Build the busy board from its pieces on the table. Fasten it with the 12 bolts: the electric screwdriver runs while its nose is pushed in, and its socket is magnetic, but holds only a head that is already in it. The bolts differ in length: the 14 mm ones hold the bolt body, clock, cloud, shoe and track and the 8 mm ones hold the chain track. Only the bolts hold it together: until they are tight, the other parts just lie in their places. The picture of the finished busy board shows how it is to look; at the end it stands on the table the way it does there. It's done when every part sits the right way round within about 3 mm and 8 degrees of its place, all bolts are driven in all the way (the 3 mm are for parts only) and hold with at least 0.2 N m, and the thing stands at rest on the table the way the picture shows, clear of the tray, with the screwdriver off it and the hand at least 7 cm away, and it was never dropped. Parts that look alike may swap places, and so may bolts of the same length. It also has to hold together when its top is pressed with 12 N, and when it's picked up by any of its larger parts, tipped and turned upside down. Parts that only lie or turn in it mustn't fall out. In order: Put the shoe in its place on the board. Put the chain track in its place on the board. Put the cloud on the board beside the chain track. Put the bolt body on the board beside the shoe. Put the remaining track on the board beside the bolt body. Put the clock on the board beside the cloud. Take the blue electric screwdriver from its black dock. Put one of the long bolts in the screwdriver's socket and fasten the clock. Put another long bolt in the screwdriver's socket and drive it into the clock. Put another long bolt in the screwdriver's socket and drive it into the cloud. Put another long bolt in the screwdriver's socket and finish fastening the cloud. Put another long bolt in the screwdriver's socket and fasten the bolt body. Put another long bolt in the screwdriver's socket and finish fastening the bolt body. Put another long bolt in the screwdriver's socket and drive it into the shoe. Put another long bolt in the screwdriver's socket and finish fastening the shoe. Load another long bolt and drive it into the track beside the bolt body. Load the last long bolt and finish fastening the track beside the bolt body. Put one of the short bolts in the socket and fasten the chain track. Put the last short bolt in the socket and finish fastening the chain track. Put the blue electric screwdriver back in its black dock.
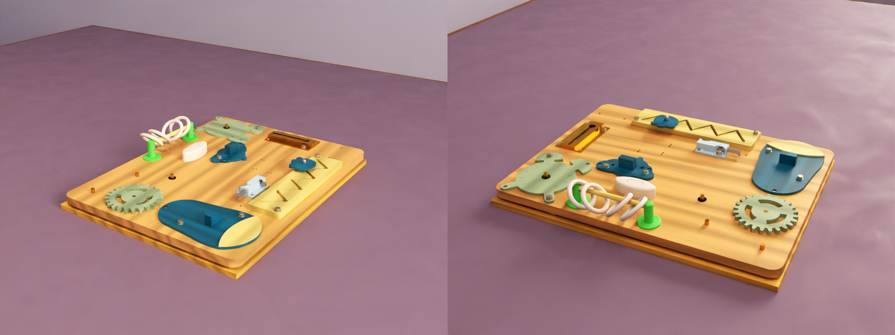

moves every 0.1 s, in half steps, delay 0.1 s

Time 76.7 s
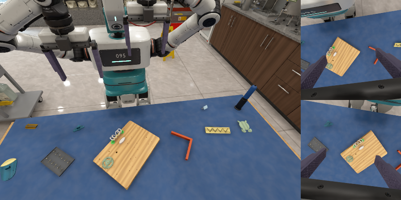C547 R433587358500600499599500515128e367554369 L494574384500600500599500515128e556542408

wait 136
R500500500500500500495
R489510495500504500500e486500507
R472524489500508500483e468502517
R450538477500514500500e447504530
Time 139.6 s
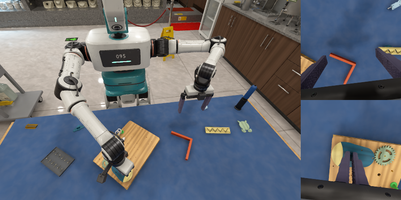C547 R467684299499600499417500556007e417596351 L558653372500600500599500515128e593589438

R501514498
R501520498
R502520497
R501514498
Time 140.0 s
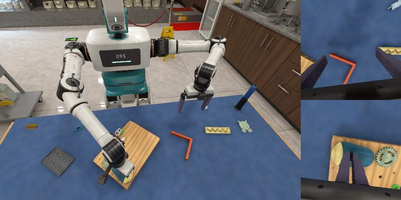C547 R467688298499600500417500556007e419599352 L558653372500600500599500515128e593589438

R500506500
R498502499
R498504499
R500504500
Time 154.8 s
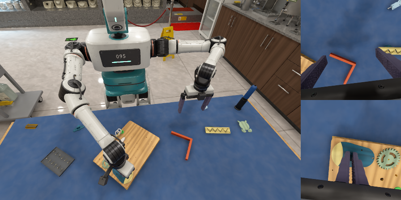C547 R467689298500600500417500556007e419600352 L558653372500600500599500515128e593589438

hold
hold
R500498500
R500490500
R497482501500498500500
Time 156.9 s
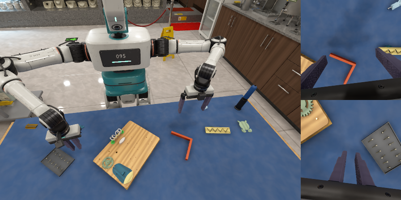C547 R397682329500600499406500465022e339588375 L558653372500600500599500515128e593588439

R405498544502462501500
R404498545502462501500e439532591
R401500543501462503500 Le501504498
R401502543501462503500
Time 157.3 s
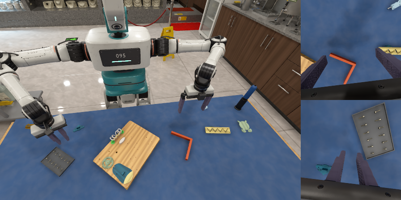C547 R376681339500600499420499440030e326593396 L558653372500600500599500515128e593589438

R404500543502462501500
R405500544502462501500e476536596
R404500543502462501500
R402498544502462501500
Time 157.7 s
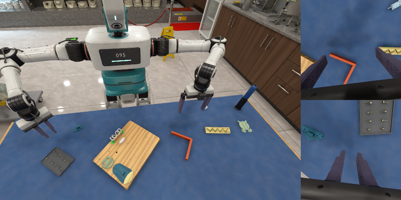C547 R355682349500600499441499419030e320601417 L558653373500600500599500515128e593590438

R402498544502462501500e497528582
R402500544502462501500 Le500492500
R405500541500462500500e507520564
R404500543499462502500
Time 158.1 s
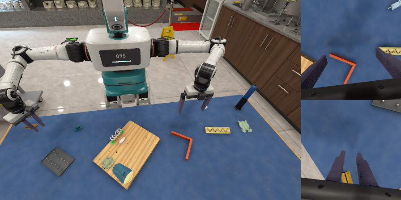C547 R333681358500600500466500406030e320605434 L558653372500600500599500515128e593589438

R404500543501462503500
R410502540502464501500e507506533
R439516528502476501500
R468526513501486503500
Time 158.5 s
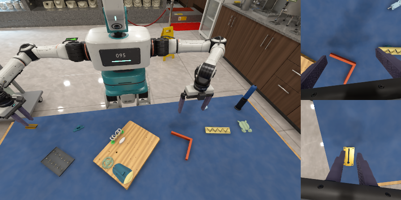C547 R313682367501600500492500400030e322608442 L558653372500600500599500515128e593589438

R488518504
hold
hold
hold
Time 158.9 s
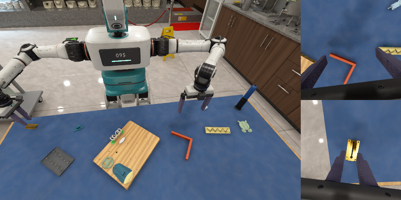C547 R311685368499600500496500400030e322607442 L558653372500600500599500515128e593589438

R500500500
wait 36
R500504500
R501514498
R502528497
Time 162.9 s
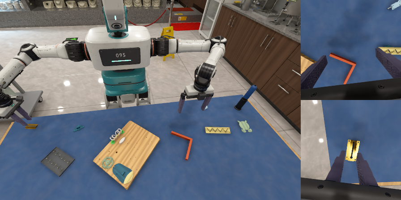C547 R311686368499600500496500400030e322607442 L558653372500600500599500515128e593589438

R502538494e498504489
R502538494
R499530497
R500520500
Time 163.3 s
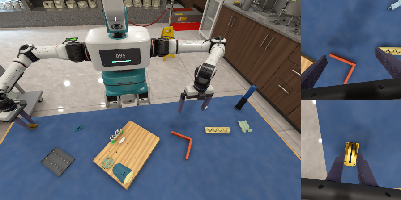C547 R311694367499600500496500400030e321607439 L558653372500600500599500515128e593590438

hold
hold
R500498500500500500470
hold
R500500500
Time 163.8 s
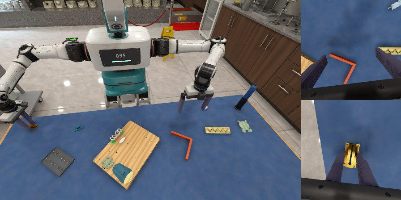C547 R311695367499600500496500400030e321607439 L558653372500600500599500515128e593590438

hold
hold
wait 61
R500494500
R500484500
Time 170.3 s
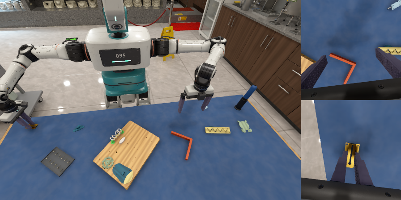C547 R311695367499600500496500400018e321607439 L558653372500600500599500515128e593590438

R507464497501496498500
R515444495501488498500e502502508
R534432491500476500500
R556428486500466500500
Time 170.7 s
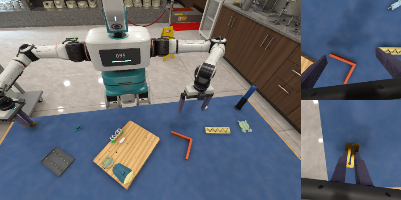C547 R314685366500600500503500400018e321607441 L558653372500600500599500515128e593589438

R577440481500458500500e496494483
R591458478501456498500
R599478476501458498500
R603492476501458498500e494490453
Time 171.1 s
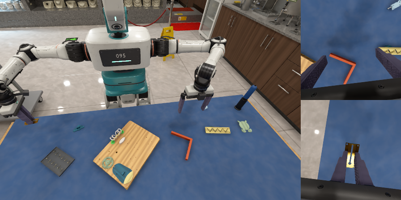C547 R331673362499600500533500406018e320605435 L558653373500600500599500515128e593590438

R605498477500460500500
R603500476500460500500
R603502476501460498500
R603498473499460497500
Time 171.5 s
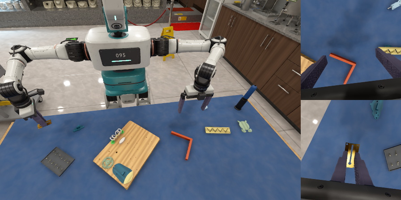C547 R354673357499600500561501421018e320600421 L558653372500600500599500515128e593589438

R603498473499460497500
R604500475499460497500
R606500476499460497500
R607500478498460499500
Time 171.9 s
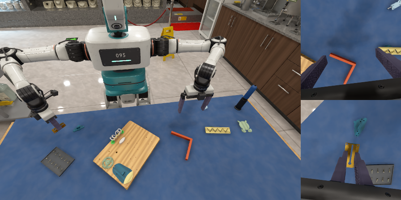C547 R377673351499600500582500443018e324594399 L558653372500600500599500515128e593589438

R605500485500460500500
R605500492501458498500e555474407
R606500497499458497500
R606498502498460499500
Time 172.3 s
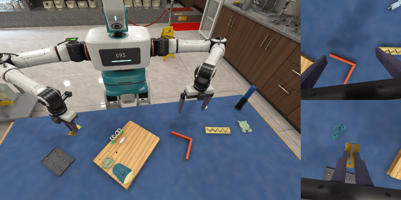C547 R401673349499600500596501472018e337589378 L558653372500600500599500515128e593590438

R607498504500460500500
R607500504501460498500e584486428
R607500507499460497500 Le500496500
R607498507499460497500
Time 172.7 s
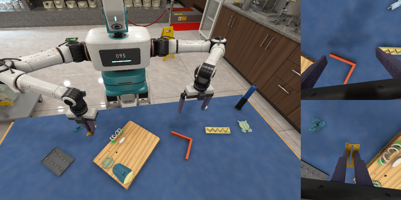C547 R424673350499600500600501502018e356586361 L558653372500600500599500515128e593590438

R604500508498460499500
R604500508500460500500
R605498506501460498500
R605500506499460497500
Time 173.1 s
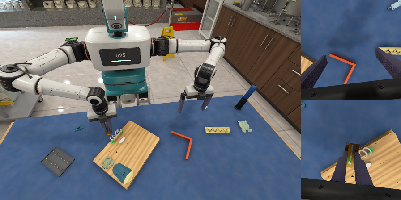C547 R448673352499600500595501533018e379586351 L558653372500600500599500515128e593589438

R605502506498460499500
R605500506498460499500
R605500506499460497500
R601504506499460497500
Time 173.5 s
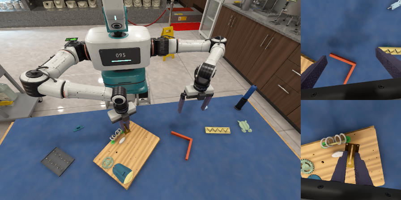C547 R471673353499600500580501560018e401589349 L558653372500600500599500515128e593589438

R595522504498460499500
R585542505498460499500
R556550502498472499500
R522550500498488499500
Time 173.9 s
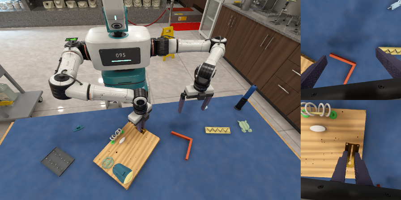C547 R491679355499600500559500581018e419596352 L558653372500600500599500515128e593589438

R504534498499496497500
hold
hold
hold
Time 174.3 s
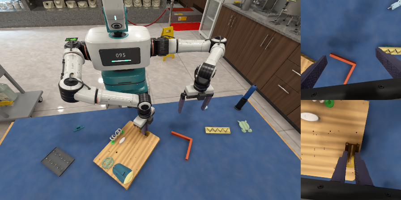C547 R492685355500600500556500583018e420598352 L558653372500600500599500515128e593589438

hold
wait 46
R500506500
R500516500
R500520500
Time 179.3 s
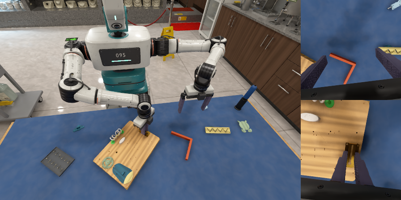C547 R492687355500600500556500583018e420599352 L558653372500600500599500515128e593589438

R500516500
R500512500
hold
R500504500
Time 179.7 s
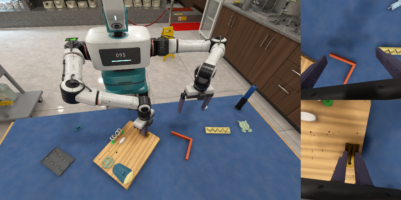C547 R492689355500600500556500583018e420601352 L558653372500600500599500515128e593589438

hold
R500504500
R500504500
R500504500
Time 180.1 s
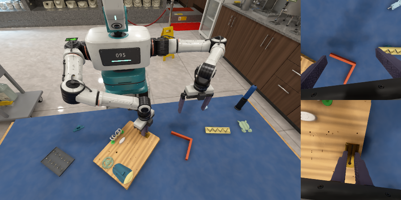C547 R492690355500600499556500583018e420601352 L558653372500600500599500515128e593589438

R500504500
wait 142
R500500500
R500498500499500502514
R500498500499500502508
R498500499500500500500
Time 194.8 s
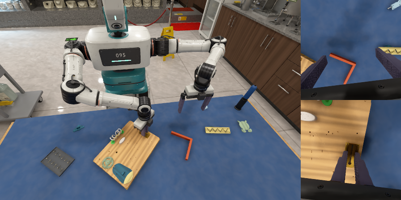C547 R492690355500600499556501583018e421601352 L558653372500600500599500515128e593589438

hold
R500500500
hold
R500496500
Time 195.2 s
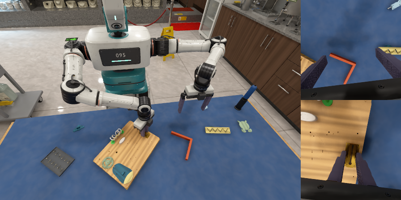C547 R492690355500600499556501583026e420601352 L558653372500600500599500515128e593589438

R500484500
R500466500
R500442500
R502424501
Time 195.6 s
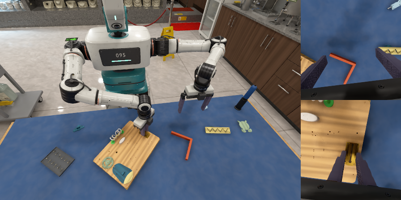C547 R492684355500600499556501583026e419597352 L558653372500600500599500515128e593589438

R502414501
R500412500e495448504
R500414500 Le500500500
R500422500
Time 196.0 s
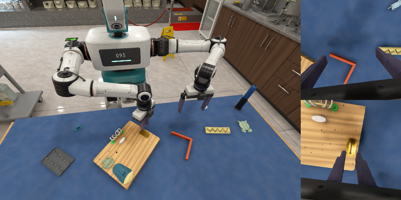C547 R492666355500600499556501583026e418585352 L558653373500600500599500515128e593590438

R498440499
R498464499
R500482500
hold
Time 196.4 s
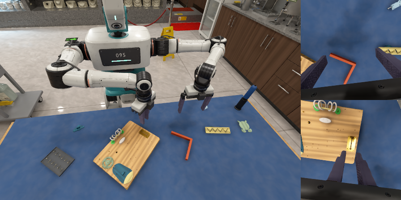C547 R492654355500600499556501583026e417580353 L558653372500600500599500515128e593589438

R500500500
hold
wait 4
R498500499 L498500496 B498500493
R489500495500504500500 L491500487500504500500 B495500481
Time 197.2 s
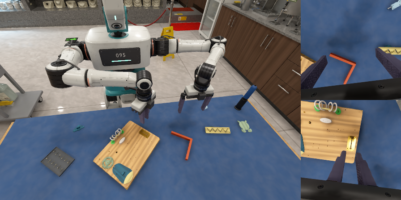C547 R492654355500600499556501583026e417580354 L558653372500600500599500515128e593589437

R475500491500508500500 L479500474500508500500 B491500467
R464500489500510500500 L470500466500510500500 B488500456
R462500489500510500500 L465498466500510500500 B485501445
R466498494500510500500 L467498469500510500500 B482501437
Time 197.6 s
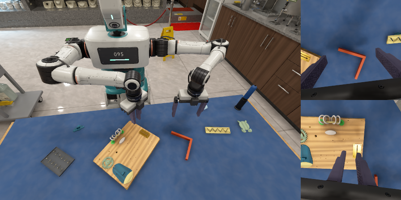C547 R475654354500600499570501572026e397580364 L543653360500600500600500498128e587586416

R471498498500508500500 L470500476500508500500 B481501431
R475500498500506500500 L475500484498506499500 B480501427
R482500498500504500500 L482500488498504499500 B480502426
R492500502 L490500493499502502500 B480502428
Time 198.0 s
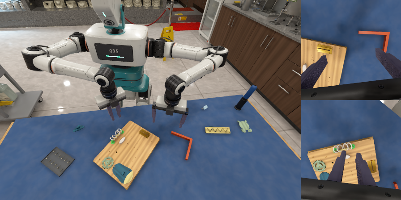C547 R447654360500600499586500550026e374580388 L514653348501600500596499471128e571584391

L500500500 B481501432
R507500500 L509500504 B483501438
R514500497502498501500 L517500506500496500500 B486501446
R523500494502494501500 L527500506500494500500 B489501457
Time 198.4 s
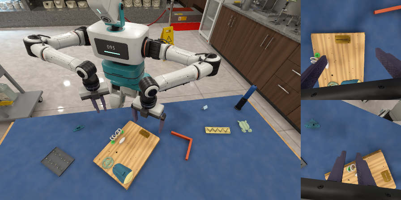C547 R430654372500600499595500532026e365580412 L493653346500600500588500452128e559585378

R530500491500492500500 L538500508500492500500 B492500469
R535500489500490500500 L543500511500490500500 B495500483
R538500489500488500500 L546500513500488500500 B498500496
R541502488500488500500 L552502515500488500500 B497500510
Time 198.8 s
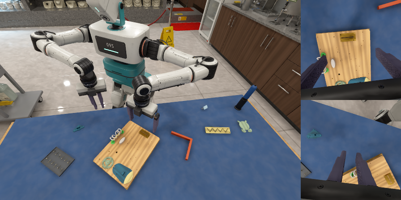C547 R430654375500600500595500531026e369581416 L492653349500600500587500451128e562588380

R541502488499488502500 L554502516500488500500 B494500523
R543498492499488502500 L554500520500488500500 B490499536
R544498495500488500500 L550498523500488500500 B487499548
R540500497500490500500 L545500522500490500500 B484499557
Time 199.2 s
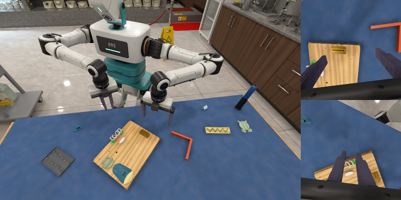C547 R448654374499600500588501547026e386581409 L515653359500600500594500467128e580592406

R534500498498490499500 L539500520500492500500 B482499564
R531500501498492499500 L533500519500492500500 B480499570
R523500501498494499500 L524498515501494498500 B480499574
R515500503500496500500 L516500513501496498500 B480499574
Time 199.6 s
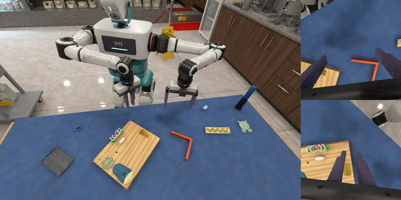C547 R478654383500600500573500569026e410582404 L547653386500600500600500494128e596596449

R506500502 B481499571
R497500501 L497500501 B482499567
R491500496498502499500 L491500492500502500500 B483499560
R484500492498504499500 L485500483500504500500 B486499551
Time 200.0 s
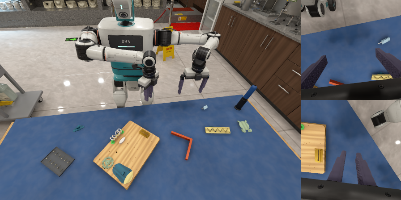C547 R501654398500600500555501583026e428582403 L566653416500600500599500516128e600596486

R476500489500506500500 L480500475501506498500 B489499540
R471500486500510500500 L477500466501508498500 B493500528
R466500483501510498500 L476500460500510500500 B496500515
R466500483501510498500 L476500460500510500500 B500500507
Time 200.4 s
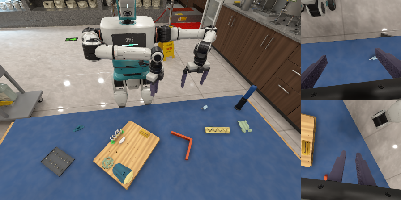C547 R505654405500600499551501586026e430582401 L570653427500600500598500522128e600592493

R474500488500508500500 L479500470500508500500 B503500511
R495500497502502501500 L493500493500502500500 B507500524
R518500509502494501500 L513500520499496502500 B510500538
R531500518499490502500 L525500535499490502500 B513501550
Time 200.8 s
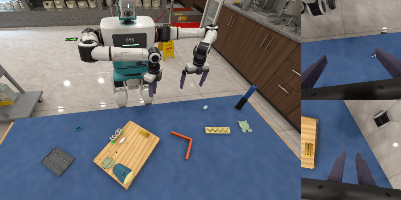C547 R507654403501600500549500587026e435582396 L571653426501600500597499523128e601592498

R531500518499490502500 L523500538500490500500 B516501559
R527500517500492500500 L517500537500492500500 B518501566
R519502515500492500500 L511500531500492500500 B519501571
R516500513 L508500524500494500500 B520501574
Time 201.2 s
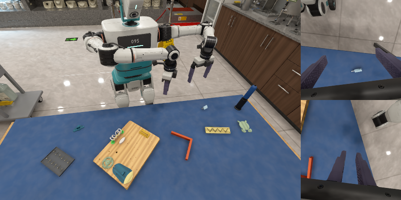C547 R530654411500600500525500597026e463582389 L586653450500600500588500547128e597595527

R511500509500496500500 L505502518502496501500 B520501574
B519502571
R498500499501500498500 L499500497 B517502566
R494500494499504497500 L499500490501502498500 B515501559
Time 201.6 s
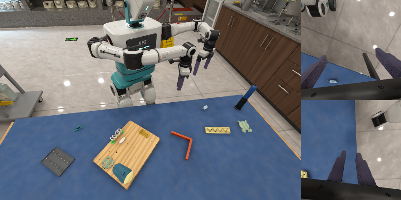C547 R551654422500600500500500600026e489582385 L596653473500600500574500568128e588596549

R490500486498506499500 L500500478501506498500 B513500550
R486500477500506500500 L499498468500508500500 B511500539
R485500471500508500500 L501500462500508500500 B507500526
R483500470500510500500 L502500456500510500500 B504500513
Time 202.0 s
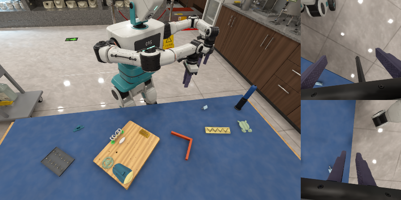C547 R560654426500600499490501600026e501582381 L600653482500600500567500575128e585593555

R480498468500512500500 L501500451500512500500e528476456 B502500500
R478500464500512500500 L501498446500512500500 B503500486
R478502464502512501500 L500498445500512500500 B507500473
R477502466502512501500 L497500446500512500500e521478452 B511500460
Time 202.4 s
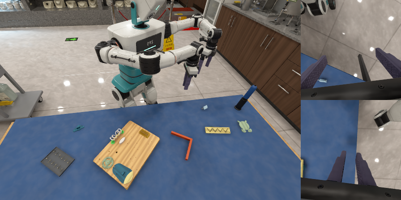C547 R556654417501600499501501600026e494581372 L601653468500600500574500567128e595589539

R477500466500512500500 L496502447500512500500 B514499449
R476498470500510500500e473492480 L493498452498510499500 B516499441
R477498476500508500500 L490498460498508499500 B518499434
R482500484500508500500 L492500469500506500500 B519499429
